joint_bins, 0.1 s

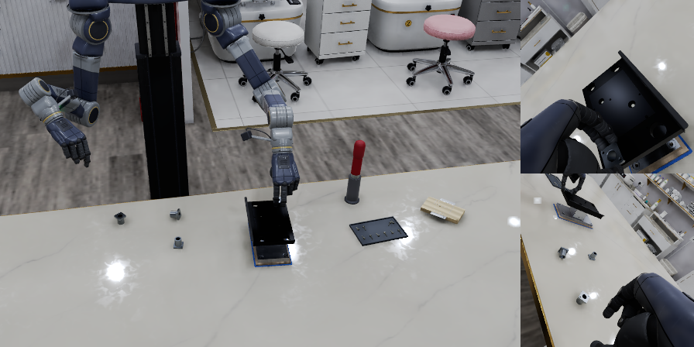R joints 63 17 -32 111 53 -98 -49, 423 -270 163, 14 11 -98, 75 63 18, 18, tips 15 24 125, 15 70 125, 6 44 74, -10 40 66, -21 39 59. L joints 38 45 -46 70 31 -66 0, 628 286 100, -1 0 -100, -100 9 1, 23, tips 15 -27 124, 23 -65 126, 6 -65 125, -10 -43 56, -22 -41 51. Torso joints 592. Base. Camera 1972 -73 1149, -80 18 -57, 21 98 2

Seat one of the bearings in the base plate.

128 128 128 128 128 128 128 47 128 128 128 128 128 128 128 128 128 128 128 128 128 128 128 128 128 128 128 128 128 128 69 128 129 128 128 126 128 128 126 128 128 128 128 128 128 128 128 128 128 128
